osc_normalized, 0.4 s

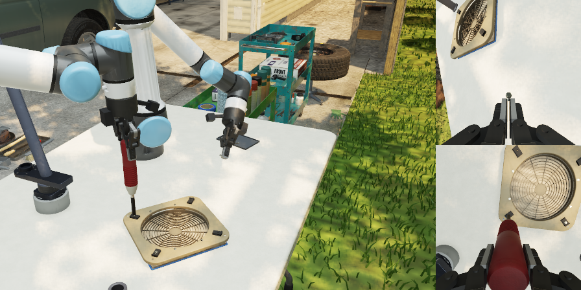R 282 16 243, 2 3 -100, 85 -53 0, 35. L 409 384 89, 9 -73 -67, -61 49 -62, 2. Camera 871 -792 732, -35 83 -44, 92 39 1

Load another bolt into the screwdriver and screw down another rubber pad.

[0.000, 0.001, -0.006, 0.000, 0.000, 0.000, 0.40, 0.073, -0.405, 0.044, -0.221, 0.658, 0.419, 1.00]
